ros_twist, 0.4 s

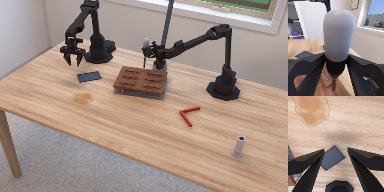R 448 -396 155, 0 0 -100, 19 -98 0, 48. L 181 -42 230, -35 -91 -23, -93 37 -1, 36. Camera 1721 614 1085, -74 -31 -59, -42 91 4

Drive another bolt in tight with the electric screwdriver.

right_twist: {linear: {x: 0.000, y: 0.000, z: 0.000}, angular: {x: 0.00, y: 0.00, z: 0.00}}
right_gripper: {position: 0.048}
left_twist: {linear: {x: 0.026, y: -0.128, z: 0.007}, angular: {x: 0.06, y: -0.02, z: 0.00}}
left_gripper: {position: 0.026}
